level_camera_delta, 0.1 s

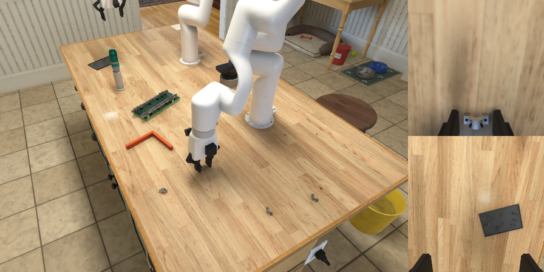R -479 501 1538, 1 100 0, -82 1 -57, 89. L -1 742 706, 0 100 0, 83 0 56, 38. Camera 771, 0 66 76, 100 0 0

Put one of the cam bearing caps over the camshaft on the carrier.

R500500500 L500503500500500500500
